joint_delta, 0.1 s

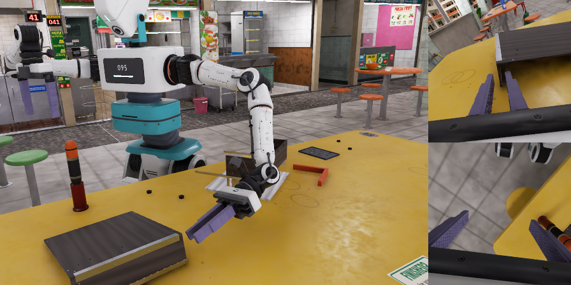R joints 96 32 -71 102 -80 111 -107, 422 -128 279, 0 0 -100, 0 100 0, 128. L joints 79 75 -137 62 57 51 -155, 535 561 56, 89 -33 -30, -40 -89 -21, 24. Torso joints 328. Base. Camera 1127 972 500, -82 -49 -29, -50 87 -4

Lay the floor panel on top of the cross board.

R499500500501499499500500 L431460586456490483518500 T502 B500500500
